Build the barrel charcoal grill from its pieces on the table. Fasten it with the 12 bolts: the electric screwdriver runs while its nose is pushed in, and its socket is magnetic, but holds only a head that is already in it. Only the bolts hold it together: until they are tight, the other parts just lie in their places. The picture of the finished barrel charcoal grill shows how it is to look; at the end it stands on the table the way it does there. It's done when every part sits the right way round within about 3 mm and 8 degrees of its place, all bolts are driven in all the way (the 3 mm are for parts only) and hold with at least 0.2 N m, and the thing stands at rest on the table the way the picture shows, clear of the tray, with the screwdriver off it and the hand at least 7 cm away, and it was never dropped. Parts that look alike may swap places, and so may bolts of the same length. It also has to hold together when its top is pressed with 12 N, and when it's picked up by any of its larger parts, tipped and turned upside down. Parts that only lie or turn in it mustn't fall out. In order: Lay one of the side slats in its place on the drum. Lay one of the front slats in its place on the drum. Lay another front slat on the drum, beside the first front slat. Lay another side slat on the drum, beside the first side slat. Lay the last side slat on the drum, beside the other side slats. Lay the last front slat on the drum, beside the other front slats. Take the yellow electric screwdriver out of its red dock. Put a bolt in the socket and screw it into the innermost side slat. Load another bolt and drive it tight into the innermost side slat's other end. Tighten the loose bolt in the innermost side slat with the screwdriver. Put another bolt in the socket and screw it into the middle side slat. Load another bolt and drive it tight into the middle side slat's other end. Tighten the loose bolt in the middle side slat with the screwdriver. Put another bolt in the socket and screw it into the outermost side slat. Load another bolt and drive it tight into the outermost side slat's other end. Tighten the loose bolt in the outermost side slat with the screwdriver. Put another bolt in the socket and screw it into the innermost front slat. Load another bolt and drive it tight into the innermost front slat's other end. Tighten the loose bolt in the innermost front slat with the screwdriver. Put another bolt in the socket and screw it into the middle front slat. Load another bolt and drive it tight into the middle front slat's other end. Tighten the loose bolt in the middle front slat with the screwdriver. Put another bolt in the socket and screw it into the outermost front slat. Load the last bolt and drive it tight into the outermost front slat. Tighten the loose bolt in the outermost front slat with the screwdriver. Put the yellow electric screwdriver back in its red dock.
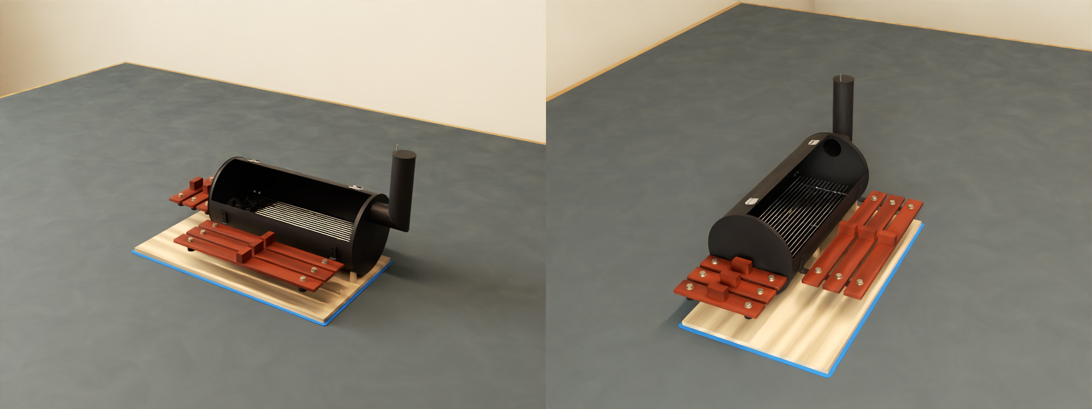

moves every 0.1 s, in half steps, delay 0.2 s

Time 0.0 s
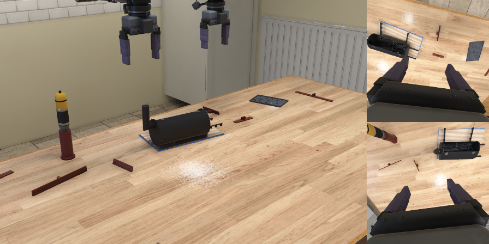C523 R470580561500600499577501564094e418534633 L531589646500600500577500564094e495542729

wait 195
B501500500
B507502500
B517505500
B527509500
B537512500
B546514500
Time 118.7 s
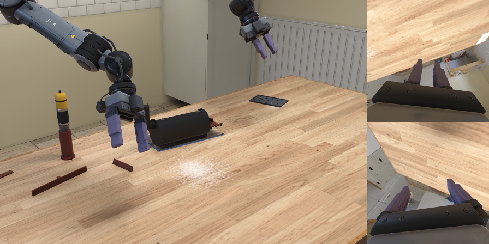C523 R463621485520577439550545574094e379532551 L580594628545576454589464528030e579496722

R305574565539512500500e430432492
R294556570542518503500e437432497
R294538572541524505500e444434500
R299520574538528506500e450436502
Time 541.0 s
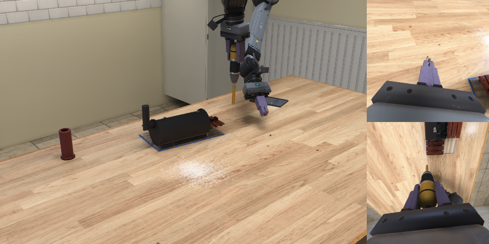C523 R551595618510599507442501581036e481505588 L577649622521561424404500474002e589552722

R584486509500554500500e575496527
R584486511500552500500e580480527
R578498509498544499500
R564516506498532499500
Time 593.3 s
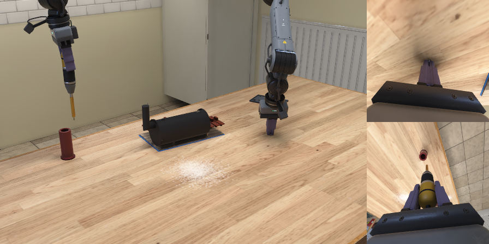C523 R411590575512599504458501591036e361484618 L581664614500597525400500501002e584538641

L502440501
L502420501
L499424502
L498440499
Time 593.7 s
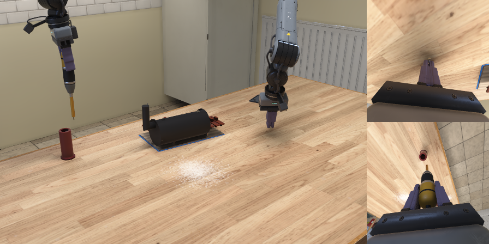C523 R411590575512599504458501591036e361484618 L580652614500597525400500501002e598531644

L498464499
hold
hold
hold
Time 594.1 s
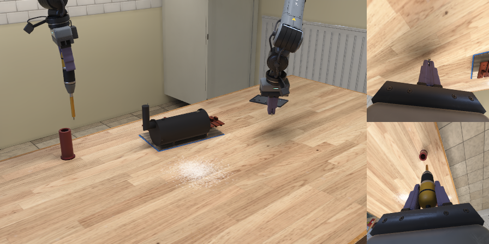C523 R411590575512599504458501591036e361484618 L580643614500597525400500501002e603527646

L500500500
hold
hold
B499501505
B495505518
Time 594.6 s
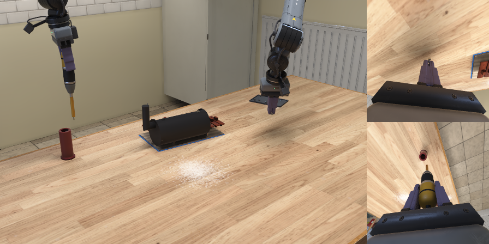C523 R411590575512599504458501591036e361484618 L580643614500597525400500501002e603527646

B491509536
B487512551
B485514559
B484515559
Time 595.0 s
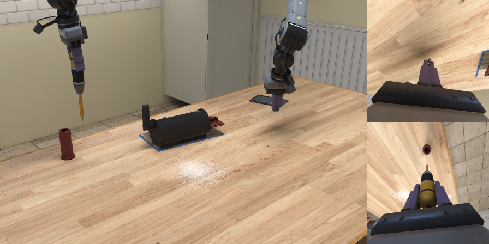C523 R426590572511599505449501586036e371484610 L590643628498597525400500491002e610527662

B486513551
B490509538
B495504520
B498503511
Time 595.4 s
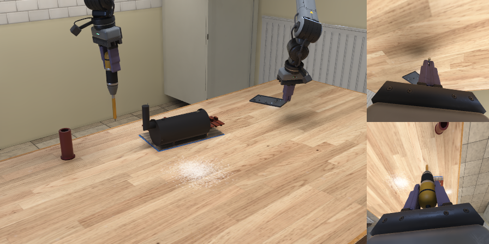C523 R449590572510599507436501577036e389484599 L603643652494597525403500476002e617527688

B497506519
L502500501501500498500 B494511536
B491516551
B489518559
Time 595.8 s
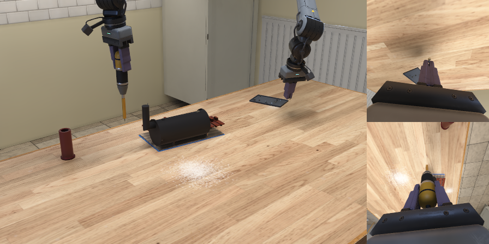C523 R459590571510599508431501573036e398484596 L607643661492597524405500470002e619527699

B488518559
L498500499 B490515551
B493511536
B497505518
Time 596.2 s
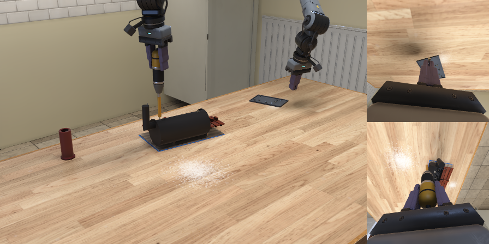C523 R487590575508599510420501559036e422484588 L617643690489597523411500453002e622527728

hold
hold
hold
hold
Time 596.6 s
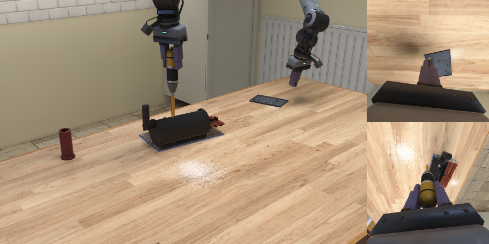C523 R492590576508599509418501557036e427484587 L618643694488597522413500451002e622527733

hold
hold
hold
hold
hold
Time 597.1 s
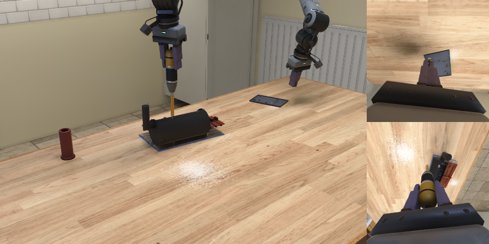C523 R492590576508599510418501557036e427484587 L618643695488597522413500451002e622527733

hold
hold
hold
hold
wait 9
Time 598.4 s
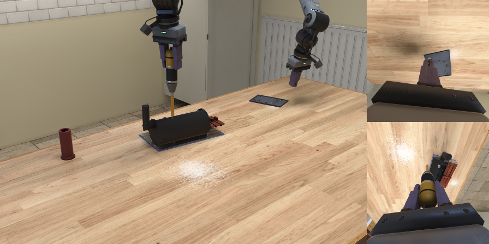C523 R492590576508599510418501557036e427484587 L618643695488597522413500451002e622527733

R500494500 L499500497
R501476509503500499500 L488494480497502501500
R505458521505502498500 L475490460493504502500
R512474552512506492500 L463488436480508503500
R523504584517512485500 L455490422464514503500
R524526602518514488500 L455494424455518504500
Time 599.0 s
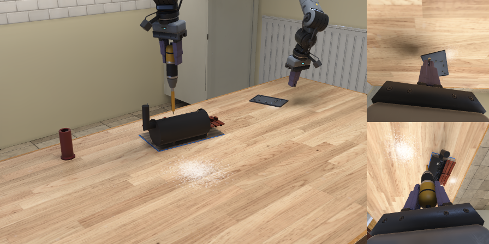C523 R493584579510599512419501558036e423483589 L615642688488598518412497453002e622527733

R524530602513516490500 L456498425452520503500
R524526598506516496500 L458498426451520500500
R520520598499516502500e520516493 L459498430451518500500
R521516599493516508500 L462502432451518498500
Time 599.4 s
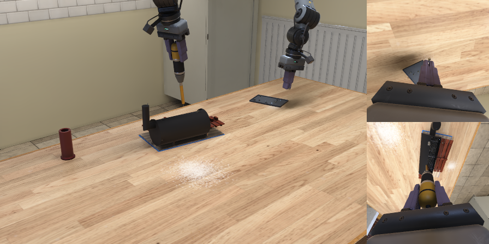C523 R498591604520596521427501568036e421487590 L604640669486598483406482472002e622528740

R521516599488516515500 L465502430450518495500
R515530581488512515500 L461502431449518493500
R511546560489508513500 L462504433450518491500
R502546533 L461506431451516489500
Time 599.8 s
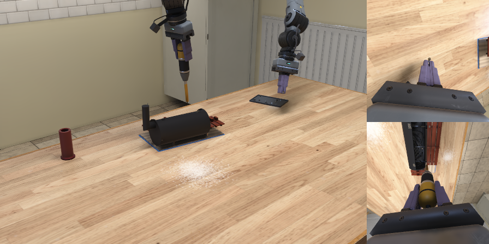C523 R503596625514599510435501576036e436494585 L596641654485586452403478492002e619532745

R502534512499502502500 L463506430449514487500
R496520499 L459510428449512487500
R498510499e509502499 L458514427450510485500
L457522429456508485500e414558445
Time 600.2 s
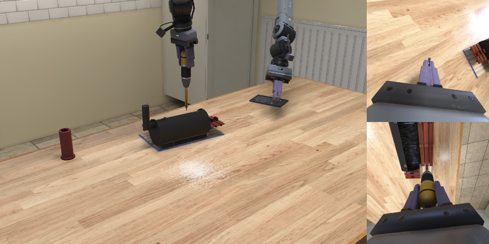C523 R503604629511599507437501578036e443501585 L589642640484568428401486508002e609542741

L456528431464506488500
L464524443477504493500
L473522464491502496500
L491512484
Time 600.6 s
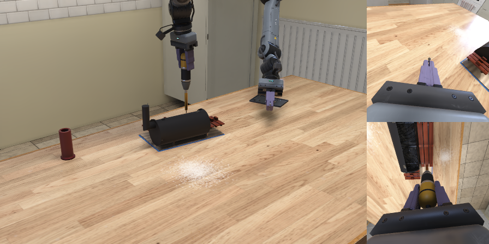C523 R503605629511599507437501577036e444500585 L580647624485545412401499517002e590552728

R502498501
L500502500
hold
hold
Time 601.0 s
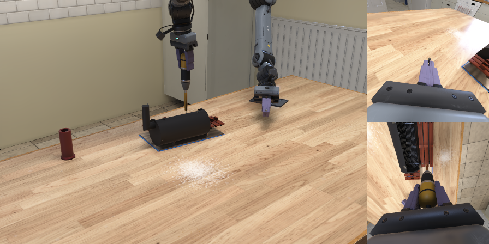C523 R503605629511599507437501577036e444500585 L578649621485543411401501517002e586553724

hold
hold
hold
hold
hold
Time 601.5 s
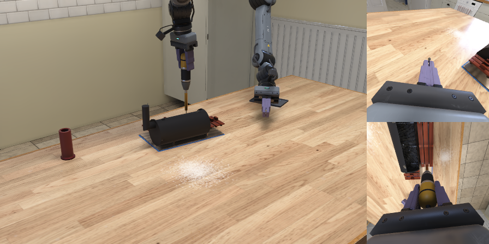C523 R503605629511599507437501577036e444500585 L577649621485543411401501517002e586553724

hold
hold
hold
hold
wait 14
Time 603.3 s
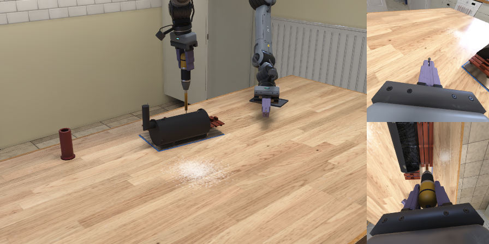C523 R503605629511599507437501577036e444500585 L577649621485543411401501517002e586553724

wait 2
R497506497
R493516495
R493518497
R496514499
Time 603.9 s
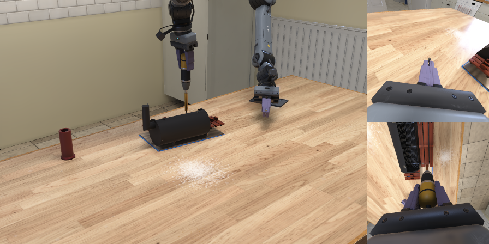C523 R502607629511599507437501577036e443501585 L577649621485543411401501517002e586553724

R498510499
R500506500
R500504500
R500502500
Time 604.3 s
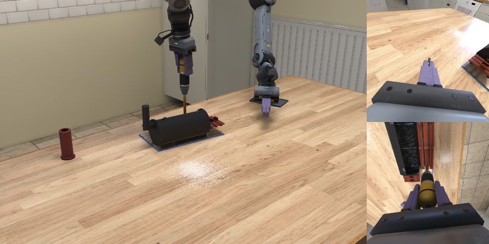C523 R502610628511599507437501577036e443502586 L577649621485543411401501517002e586553724

hold
hold
hold
hold
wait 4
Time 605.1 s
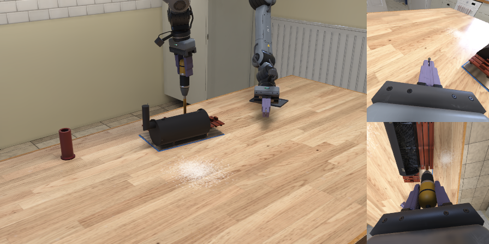C523 R502611629511599507437501577036e443502586 L577649621485543411401501517002e586553724

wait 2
R500500500
hold
R500500500
R500502500
hold
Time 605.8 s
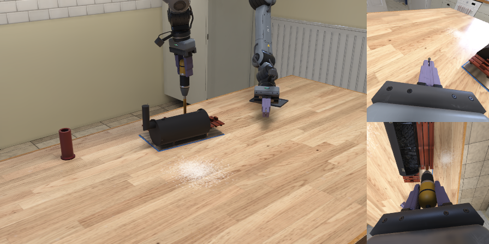C523 R502611629511599507437501577036e443503586 L577649621485543411401501517002e586553724

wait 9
R499500502
R499494502
R500492500
R503492499
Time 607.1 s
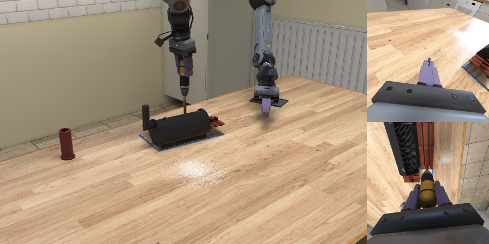C523 R502611629511599507437501577036e443503586 L577649621485543411401501517002e586553724

R504496501
R505498504
hold
R503500499
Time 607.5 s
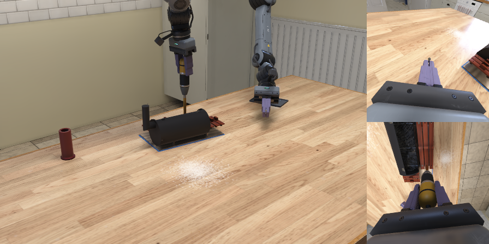C523 R502610629511599507437501577036e444503586 L577649621485543411401501517002e586553724

L500500500
R500502500
hold
R500502500
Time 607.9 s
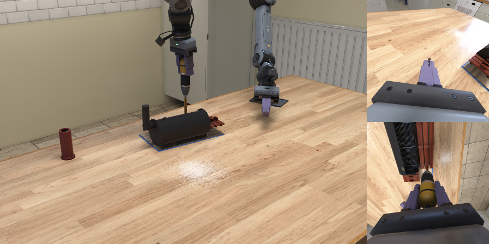C523 R503610629511599507437501577036e444503586 L577649621485543411401501517002e586553724

R500502500
hold
hold
hold
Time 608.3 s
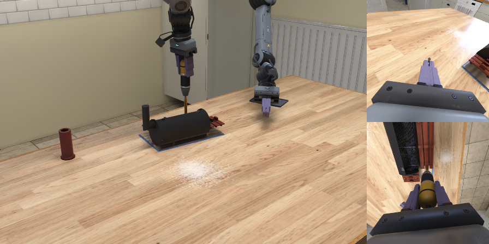C523 R503611629511599507437501577036e444503586 L577649621485543411401501517002e586553724

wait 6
R500500500
R500502500
R498502499
R498502499
hold
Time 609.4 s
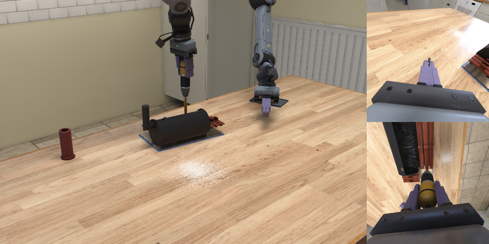C523 R502612629511599507437501577036e444504586 L577649621485543411401501517002e586553724

hold
R502500501
hold
hold
R500500500500500500500
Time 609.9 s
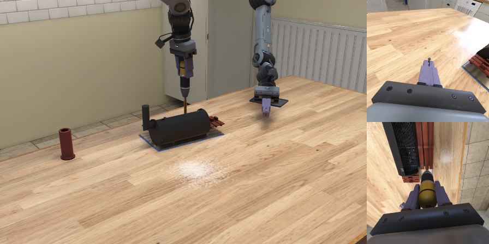C523 R502612629510599507437501577036e444504586 L577649621485543411401501517002e586553724

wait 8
R501500503
R499500502
R497500501
R496500499
R498500495
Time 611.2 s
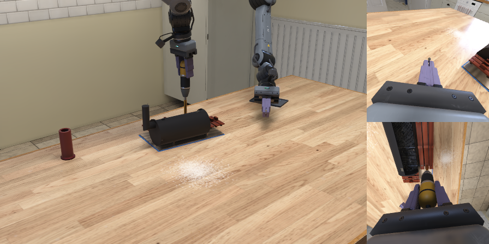C523 R502612629510599507437501577036e444504586 L577649621485543411401501517002e586553724

hold
R504500495
R504500500
R506500502
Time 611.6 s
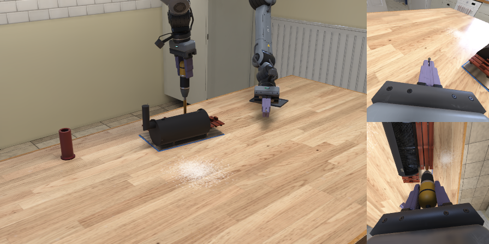C523 R502612629511599508437501577036e444504586 L577649621485543411401501517002e586553724

R503500503
R500500504
R497500503
hold
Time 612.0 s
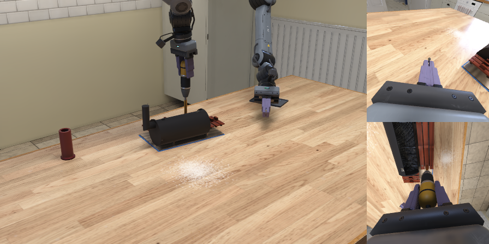C523 R503612629510599507437501577036e445504586 L577649621485543411401501517002e586553724

R496498499
hold
R499498497
hold
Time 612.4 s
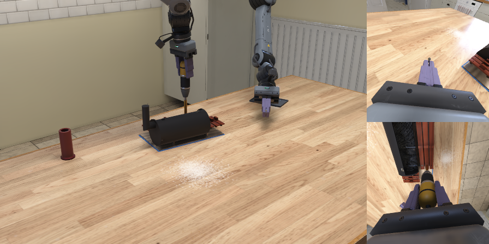C523 R502612629511599507437502577036e444504586 L578649621485543411401501517002e586553724

R503498499
hold
R502498501
R499498502
